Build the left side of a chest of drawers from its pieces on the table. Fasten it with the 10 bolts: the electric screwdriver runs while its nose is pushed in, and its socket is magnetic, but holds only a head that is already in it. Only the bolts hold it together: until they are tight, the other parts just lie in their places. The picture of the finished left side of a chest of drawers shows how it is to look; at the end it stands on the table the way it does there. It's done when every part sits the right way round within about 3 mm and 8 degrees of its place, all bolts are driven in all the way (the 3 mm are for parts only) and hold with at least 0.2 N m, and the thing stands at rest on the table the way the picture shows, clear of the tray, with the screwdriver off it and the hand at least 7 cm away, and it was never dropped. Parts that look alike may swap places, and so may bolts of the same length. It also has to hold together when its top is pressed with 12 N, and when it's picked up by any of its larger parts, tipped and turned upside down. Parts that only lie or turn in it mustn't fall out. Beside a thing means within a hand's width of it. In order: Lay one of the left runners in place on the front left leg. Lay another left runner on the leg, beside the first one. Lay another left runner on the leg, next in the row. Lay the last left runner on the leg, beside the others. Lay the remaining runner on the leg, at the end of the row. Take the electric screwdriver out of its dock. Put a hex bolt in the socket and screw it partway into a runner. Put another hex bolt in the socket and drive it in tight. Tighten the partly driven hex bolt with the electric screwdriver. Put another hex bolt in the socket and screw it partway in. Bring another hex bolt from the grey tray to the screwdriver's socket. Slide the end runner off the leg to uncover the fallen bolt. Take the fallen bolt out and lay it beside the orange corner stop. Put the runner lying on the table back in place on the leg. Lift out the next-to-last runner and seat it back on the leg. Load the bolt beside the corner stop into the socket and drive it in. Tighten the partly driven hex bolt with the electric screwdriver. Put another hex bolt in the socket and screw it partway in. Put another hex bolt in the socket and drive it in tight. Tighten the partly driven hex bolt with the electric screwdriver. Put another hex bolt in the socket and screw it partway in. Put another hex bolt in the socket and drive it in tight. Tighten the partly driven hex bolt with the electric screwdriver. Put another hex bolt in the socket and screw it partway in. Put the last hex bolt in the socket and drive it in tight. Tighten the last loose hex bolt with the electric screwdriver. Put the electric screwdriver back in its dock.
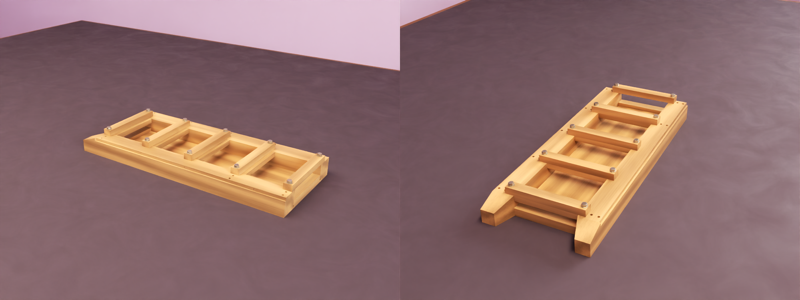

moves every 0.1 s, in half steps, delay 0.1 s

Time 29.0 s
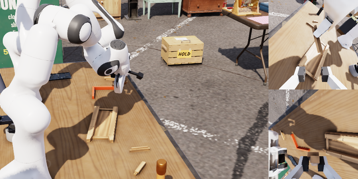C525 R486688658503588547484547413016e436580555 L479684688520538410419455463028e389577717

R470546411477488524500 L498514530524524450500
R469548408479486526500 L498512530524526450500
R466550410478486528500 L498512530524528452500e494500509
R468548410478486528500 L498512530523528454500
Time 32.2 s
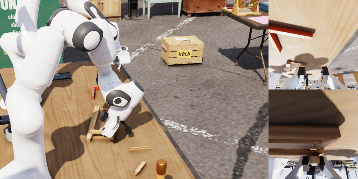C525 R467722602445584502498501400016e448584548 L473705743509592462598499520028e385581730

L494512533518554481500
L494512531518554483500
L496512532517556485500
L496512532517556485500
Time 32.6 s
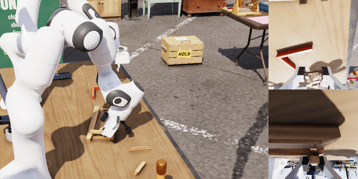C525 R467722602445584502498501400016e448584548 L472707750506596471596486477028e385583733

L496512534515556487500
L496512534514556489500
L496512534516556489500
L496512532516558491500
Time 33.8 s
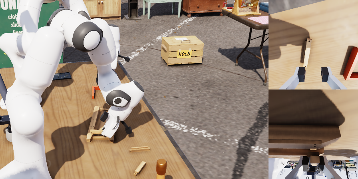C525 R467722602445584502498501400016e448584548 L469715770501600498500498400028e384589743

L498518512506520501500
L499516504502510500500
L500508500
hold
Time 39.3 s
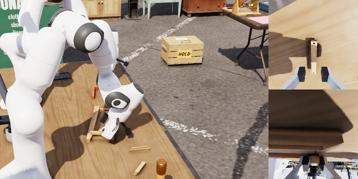C525 R467724603446584504497503400016e449585549 L467723773501600500490501401028e386594746

R502504500500500492500 L498524502
R500504500500500492500 L500522498
R500506500499500494500 L500522500
R500506500 L500518500
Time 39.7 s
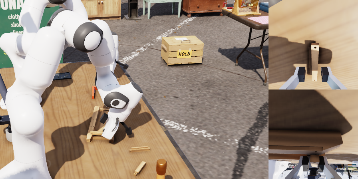C525 R467725603449586504497503400016e448584549 L467728773501600500490501401028e388597748

R498506500 L500514500
L500510500
hold
L500502500
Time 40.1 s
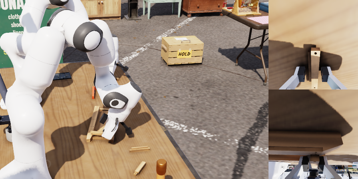C525 R467725603450587504497503400016e448584549 L467731773501600500490500401028e389598749

L500500500500502500472
hold
hold
hold
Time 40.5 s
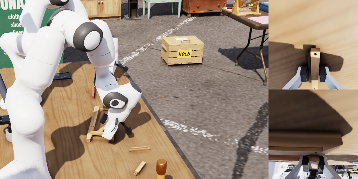C525 R467725603450587504497503400016e448584549 L467731773501600500489501401016e389598749

hold
L500496500
L500488500
L500476500
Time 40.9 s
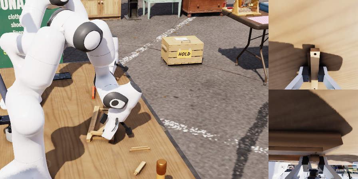C525 R467725603450587504497503400016e448584549 L467729773501600501489501401015e388597749

L500470500
L500478500
L500492500
hold
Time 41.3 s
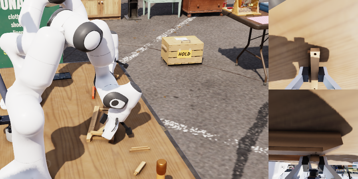C525 R467725603450587504497503400016e448584549 L467725773501600500489500401015e386595747

hold
Le490506510
hold
hold
hold
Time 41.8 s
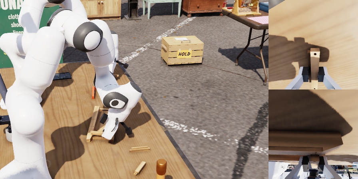C525 R467725603450587504497503400016e448584549 L467725773501600501489501401015e385595749

hold
L500500500
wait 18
R498504500
R498500500
R498498500
R498496500501500496500
R498498500501500494500
hold
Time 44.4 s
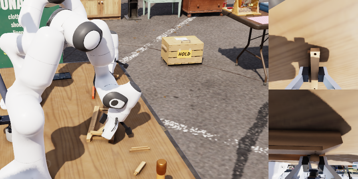C525 R467724603452587504497503400016e447583549 L467725773501600500489501401015e385595749

R500502498
R502502498
R504502499
R504504501499500496500
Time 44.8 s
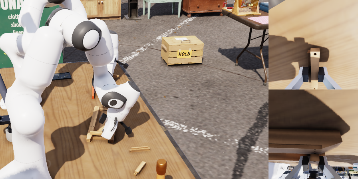C525 R467725602452588504497503400016e447583549 L467725773501600500489501401015e385595749

R502506500500500492500
R498506500500500492500
R498506500
R498506500500500498500
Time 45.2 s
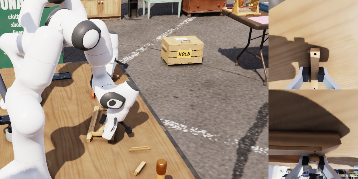C525 R467726602457590504497503400016e446583549 L467725773501600500489501401015e385595749

hold
R496506499
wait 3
Re496502509
hold
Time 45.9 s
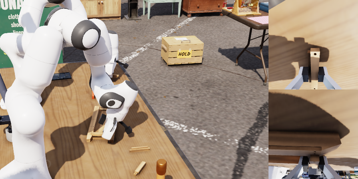C525 R467726602457590504497503400016e446583550 L467725773501600500489501401015e385595749

hold
hold
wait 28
R496506499500500500514
R496506499500500500511
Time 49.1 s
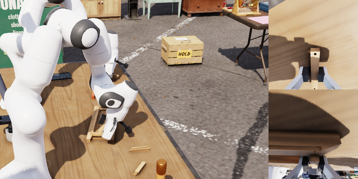C525 R467726602457590504497503400021e445583550 L467725773501600500489501401015e385595749

hold
R502494502 L500494500
R502488500 L500488498
R506478499500500498500 L500484488
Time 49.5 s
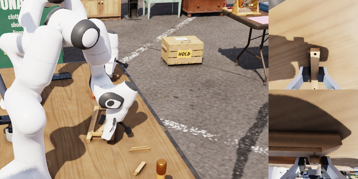C525 R467725602457590504497503400027e445583550 L467724773501600500489501401015e385595748

R511472494501498496500 L501482474
R527470487502496492500 L503480452
R545474476501492486500 L505484432500498502500
R566480464502490480500 L505488413
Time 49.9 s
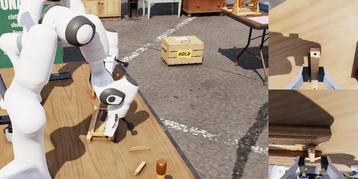C525 R473719599463593504500504400027e441579547 L467720763501600501490501401015e385590743

R580486452501488474500 L507492402
R588490444501486472500 L512494396500500502500
R589494442500484469500 L518496398500498502500
R586496443499486471500 L521496400
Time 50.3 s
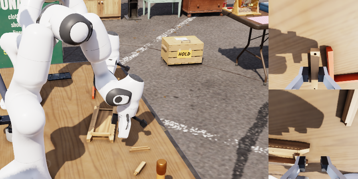C525 R491717588482598502512504401027e440577543 L470719742499600501491501400015e389586736

R579498448499486473500 L521496400
R563504457498490477500 L521498400500500502500
R545512470497492483500 L519500400
R525514485498496489500 L515500399
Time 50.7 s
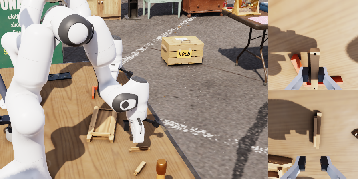C525 R505718579498600500520501402027e443579542 L475718720499600501492501400015e394586729

R511514494 L512500396500498500500
R502508498500500498500 L510498398
L508498398
L502498396500500502500
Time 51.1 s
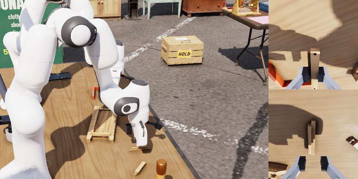C525 R506719578500600500521500402027e445580542 L477718698498600501493501400015e400586722

L494500393
L488498394500498500500
L483498397
L482498401
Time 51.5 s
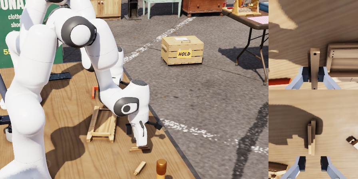C525 R506719578500600500521500402027e445580542 L475718675498600501495501400015e404585714

L481500400500500502500
L479498400
L477498400500498500500
L477498400500498500500
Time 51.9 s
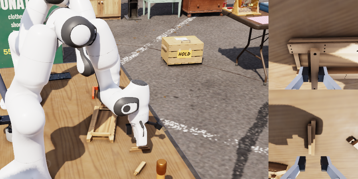C525 R506719578500600500521500402027e445580542 L470718654497600501496501400015e407586706

L475498397
L479500398500500502500
L482502401
L486506414500498500500
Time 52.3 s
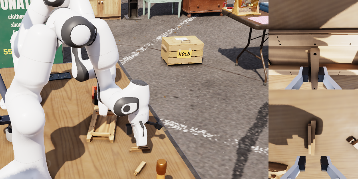C525 R506719578500600500521500402027e445580542 L466718632495600501497501400015e412589697

L487510428
L493516452
L497518471498500500500
L498518487
